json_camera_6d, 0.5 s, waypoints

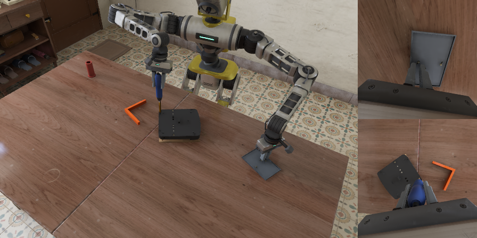R -95 -158 1244, -8 86 51, -95 -22 21, 30. L 387 171 1210, -1 71 70, -90 31 -32, 11. Base. Camera 1748, 1 -71 -70
{"right": {"position": [-0.095, -0.158, 1.244], "rotation": [-0.295, 0.470, -0.832, -0.952, -0.217, 0.215], "gripper": 0.030}, "left": {"position": [0.387, 0.171, 1.210], "rotation": [0.444, 0.632, -0.636, -0.896, 0.306, -0.322], "gripper": 0.011}, "base": [0.000, 0.000, 0.000]}

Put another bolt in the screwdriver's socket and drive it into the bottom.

{"right": {"position": [-0.096, -0.151, 1.253], "rotation": [-0.295, 0.470, -0.832, -0.952, -0.217, 0.215], "gripper": 0.000}, "left": {"position": [0.387, 0.175, 1.216], "rotation": [0.475, 0.618, -0.626, -0.880, 0.327, -0.344], "gripper": 0.011}, "base": [0.000, 0.000, 0.000]}
